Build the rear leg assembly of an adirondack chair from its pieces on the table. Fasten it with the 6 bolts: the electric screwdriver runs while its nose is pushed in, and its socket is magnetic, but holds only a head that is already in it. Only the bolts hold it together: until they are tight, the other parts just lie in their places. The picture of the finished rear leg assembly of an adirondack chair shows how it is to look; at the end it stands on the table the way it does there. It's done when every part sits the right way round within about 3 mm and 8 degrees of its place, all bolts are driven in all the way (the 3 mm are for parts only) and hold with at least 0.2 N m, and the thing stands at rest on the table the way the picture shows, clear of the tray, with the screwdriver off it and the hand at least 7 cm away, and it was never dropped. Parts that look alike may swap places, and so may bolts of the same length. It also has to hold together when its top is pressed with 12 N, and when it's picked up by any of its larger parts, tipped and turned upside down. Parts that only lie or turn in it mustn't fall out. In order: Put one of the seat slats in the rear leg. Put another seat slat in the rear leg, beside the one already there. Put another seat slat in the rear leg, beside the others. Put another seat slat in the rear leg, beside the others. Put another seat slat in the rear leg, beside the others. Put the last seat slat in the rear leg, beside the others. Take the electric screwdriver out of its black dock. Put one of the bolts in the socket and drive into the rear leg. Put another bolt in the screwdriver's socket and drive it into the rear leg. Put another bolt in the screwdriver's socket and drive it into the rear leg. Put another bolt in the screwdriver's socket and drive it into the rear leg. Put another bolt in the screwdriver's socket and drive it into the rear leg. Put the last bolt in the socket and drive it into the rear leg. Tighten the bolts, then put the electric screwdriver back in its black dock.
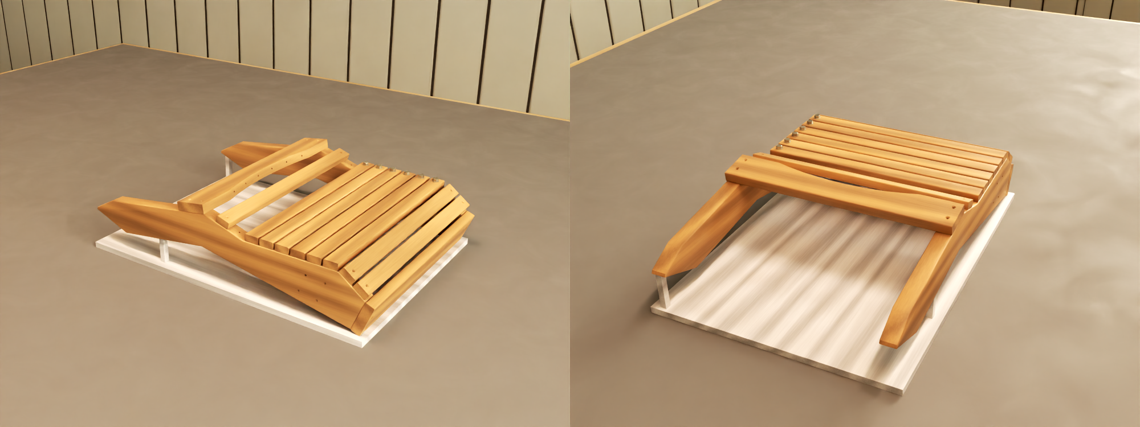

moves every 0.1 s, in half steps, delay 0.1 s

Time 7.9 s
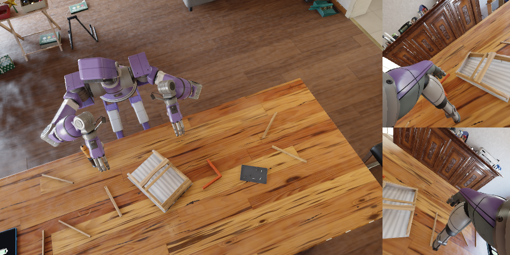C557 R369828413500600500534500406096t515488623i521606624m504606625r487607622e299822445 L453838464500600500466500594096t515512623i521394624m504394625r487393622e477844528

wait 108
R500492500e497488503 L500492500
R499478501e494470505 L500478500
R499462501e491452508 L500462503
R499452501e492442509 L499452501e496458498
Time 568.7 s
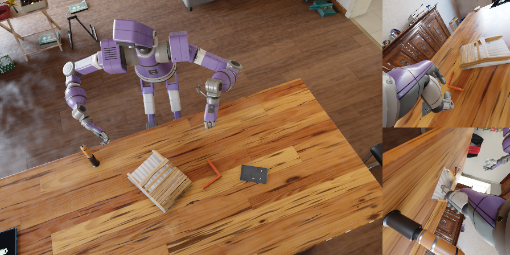C557 R336872453497541409599512502000t565596579i523581605m505584611r487578606e296834563 L498842467501600500518500598013t517473606i518433608m507456574r490460566e535829548

R473500452
R477500459e502502463
R482502471
R490500485
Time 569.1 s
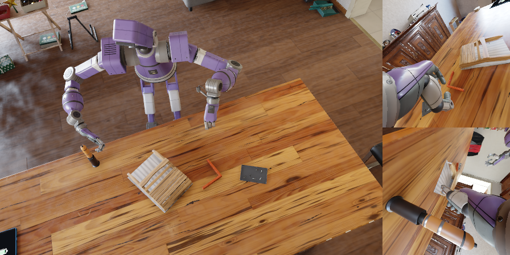C557 R332872444497542409599512502000t565596579i523581605m505584611r487578606e297836557 L498842467501600500518500598013t517473606i518433608m507456574r490460566e535829548

hold
hold
hold
hold
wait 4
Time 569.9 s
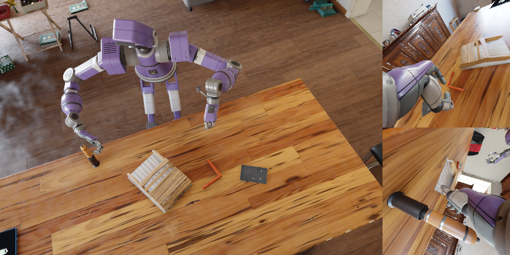C557 R330872442497542409599512502000t565596579i523581605m505584611r487578606e297836556 L498842467501600500518500598013t517473606i518433608m507456574r490460566e535829549

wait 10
R497500497
R492500494
R482502489503500500500
R475502484
R471500480
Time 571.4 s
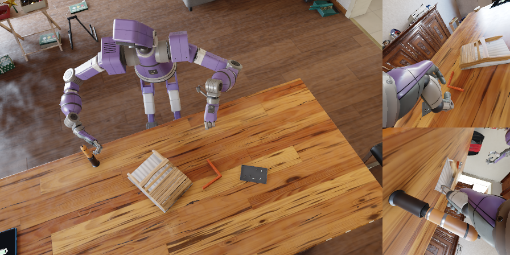C557 R328872441497542410599512502000t565596579i523581605m505584611r487578606e297837554 L498842467501600500518500598013t517473606i518433608m507456574r490460566e535829549

R470500478
R471500483
R474502489
R479502495
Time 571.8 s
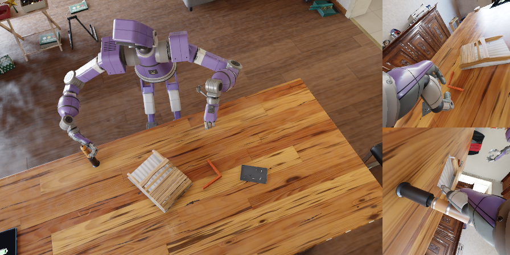C557 R322872437497543410599512502000t565596579i523581605m505584611r487578606e299839551 L498842467501600500518500598013t517473606i518433608m507456574r490460566e535829549

R483500496500502500500
R487500498
hold
Ri500499500
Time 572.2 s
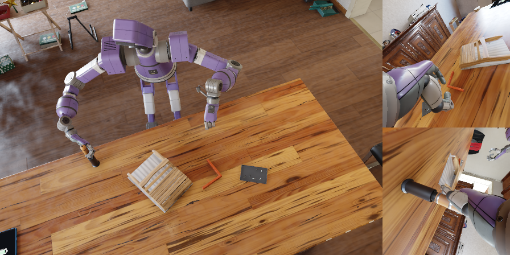C557 R319872436496543410599512502000t565596579i523581605m505584611r487578606e299839550 L498842467501600500518500598013t517473606i518433608m507456574r490460566e535829549

hold
hold
Rm500496499r500497499
Rm500486492r501487492
Rm500486492r501487492
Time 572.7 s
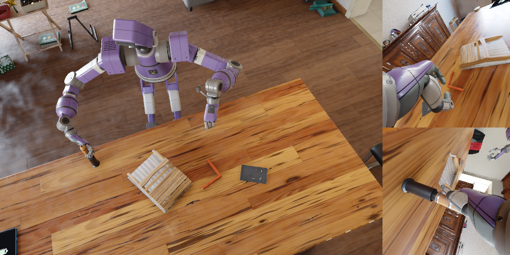C557 R319872436496543410599512501000t565596579i523581605m505582610r487577605e299839550 L498842467501600500518500598013t517473606i518433608m507456574r490460566e535829549

Rm500487491r501487491
Rm500489490r500489490
Rm500490490r500490490
Rm500491489r500492489
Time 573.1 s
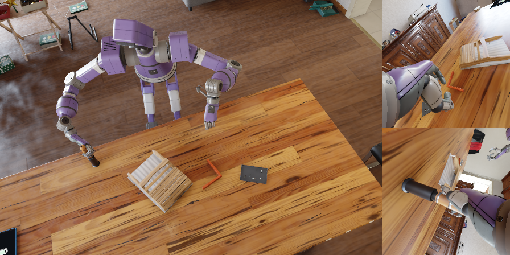C557 R319872436496543410599512501000t565596579i523580605m505566599r488561595e299839550 L498842467501600500518500598013t517473606i518433608m507456574r490460566e535829549

Ri500494495m500499499r500499499
Rt499500500i500493495m500498498r500499498
Rt497501500i500493495m500498497r500499498
Rt496502500i500493497r500498497
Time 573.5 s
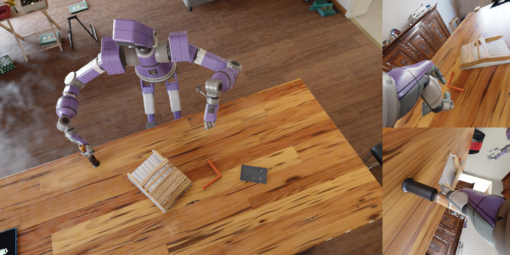C557 R319872436496542410599512501000t564596579i523577602m505560595r488555587e299839550 L498842466501600500518500598013t517473606i518433608m507456574r490460566e535829549

Rt495502499i500493496m500497496r500498497
Rt495502499i500493496m500497495r500498496
Rt496502499i500493496m500497495
Rt496502499r500498497
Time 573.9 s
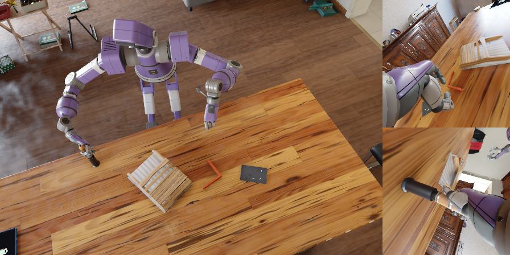C557 R319872436496542409599512501000t559598579i523573601m504557592r488553584e299840550 L499842466501600500518500598013t517473606i518433608m507456574r490460566e535829549

Rm500497496r500498497
hold
Ri499495496r500498497
Rt499500500m500497496
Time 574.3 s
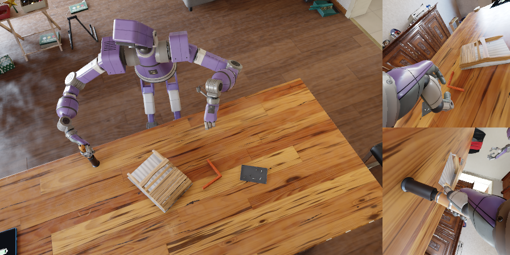C557 R319872436495542409599512501000t555600578i523571601m505554590r488551582e299840550 L499842466501600500518500598013t517473606i518433608m507456574r490460566e535829549

Rr500498497
Ri500495497
Rm500498496r500499497
Rm500498496r500499497
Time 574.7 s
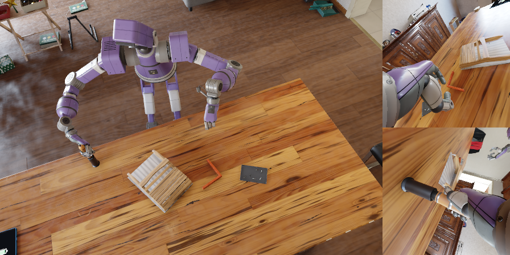C557 R319872436495542409599512501000t554600578i523569600m505552589r488549581e299839550 L499842466501600500518500598013t517473606i518433608m507456574r490460566e535829549

Ri500495496m500498496r500499497
Rm500498496r500499497
R500500503m500498496r500499497
R503500503501498499500m500498496r500499497
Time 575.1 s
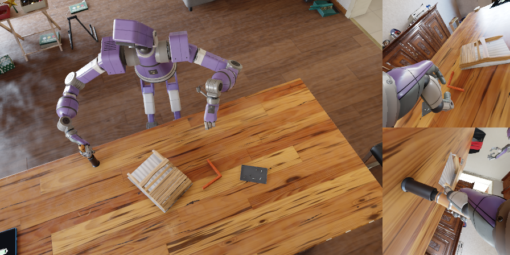C557 R319872436495542409599512501000t554600578i523567600m505551588r488547580e299839550 L499842466501600500518500598013t517473606i518433608m507456574r490460566e535829549

R506502500500498497500i500495496m500498496r500499497
R507502499499498496500m500498496
R510502499m500498496r500499497
R511502498499498499500i499496497m500498496r500499496
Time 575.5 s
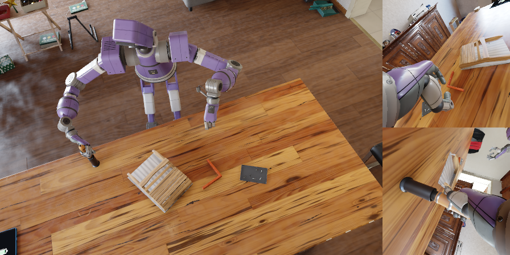C557 R320872435496541409599511501000t554600578i523565599m505549587r488546579e300841550 L498842467501600500518500598013t517473606i518433608m507456574r490460566e535829549

R510502496497498497500i499496497m500498496
R510502496497498497500i499496497m500498496r500499496
R510502496497498497500i500496497m500498495
R512504495497500497500i500496497r500499496
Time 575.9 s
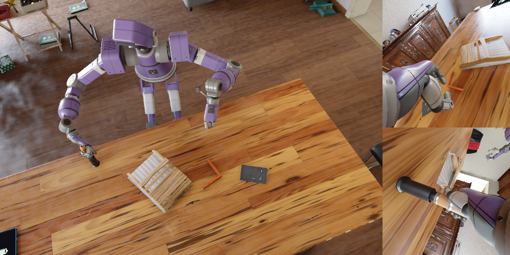C557 R322873434498539408600509501000t554600578i522561597m505547586r488545578e301843549 L498842467501600500518500598013t517473606i518433608m507456574r490460566e535829549

R512504495497500497500i500496497m500498495
R510504496i500497497r500499496
R509504498499500499500i500497497m500499495
R507504496496500498500i500497497m500499495r500499496
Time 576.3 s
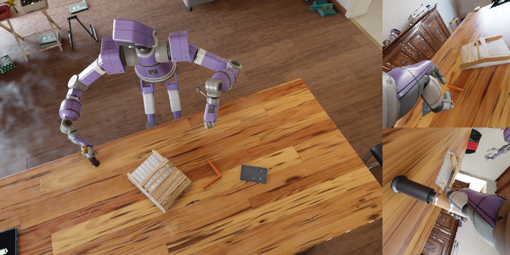C557 R324873433499538407600508502000t554600578i522557594m505544584r488543577e302844548 L498842467501600500518500598013t517473606i518433608m507456574r490460566e535829549

Ri500497496m500499495
R503504500i500497496m500499495
Rt502499501i500497496m500499495r500499496
Rt505498501m500499495
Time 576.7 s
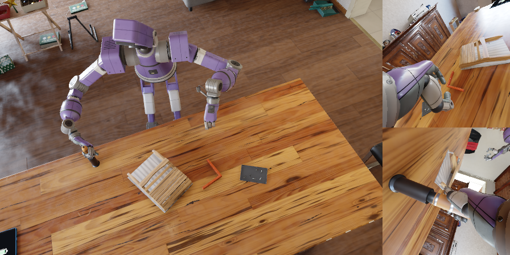C557 R325873433499536407600507502000t555600578i522554592m505542582r488542576e303846548 L498842467501600500518500598013t517473606i518433608m507456574r490460566e535829549

Rt508497502i500497496m500499495
Rt508496502m500499495r500499496
Ri500497496
Rm500499495
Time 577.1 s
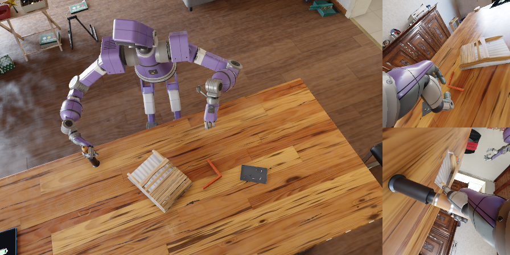C557 R325873433500536407600507502000t562597579i522552591m505540581r489541575e303846548 L498842467501600500518500598013t517473606i518433608m507456574r490460566e535829549

Rt502499500i500497496r500500496
Rm500499495
Rm500499494r500500496
Ri500497496
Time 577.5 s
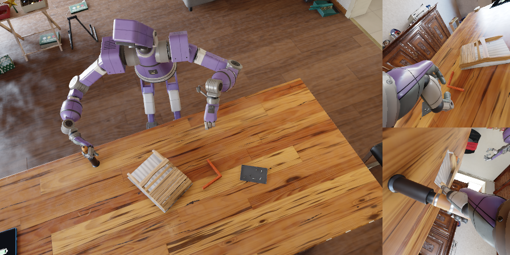C557 R325873433500536407600507502000t563596579i522551591m505539581r489540575e303846548 L499842467501600500518500598013t517473606i518433608m507456574r490460566e535829549

Rr500500496
hold
Ri500497496r500500496
Rm500499494
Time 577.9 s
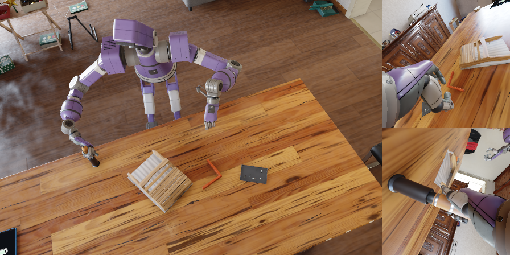C557 R325873433499536407600507502000t564596579i522550590m505539580r489539574e303846548 L499842467501600500518500598013t517473606i518433608m507456574r490460566e535829549

R499500501r500500496
R497496503i500497495r500500496
R497492503m500500494r500500496
R499488501m500500494r500500495
